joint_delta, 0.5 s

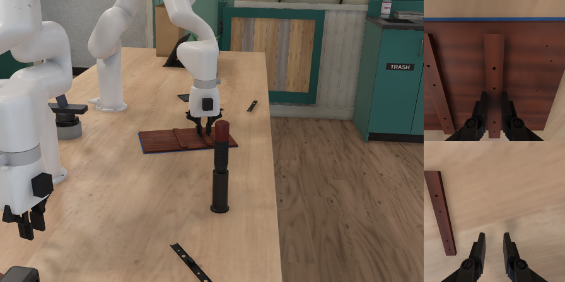R joints -20 -1 -49 146 0 36 127, 195 -682 74, 0 3 -100, 29 96 3, 26. L joints 0 31 38 116 -28 42 -16, 475 25 42, 0 0 -100, 95 33 0, 20. Camera 629 -1479 593, -8 93 -37, 100 9 2

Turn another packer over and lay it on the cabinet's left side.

R497515498505509466497500 L499500501500501500499480
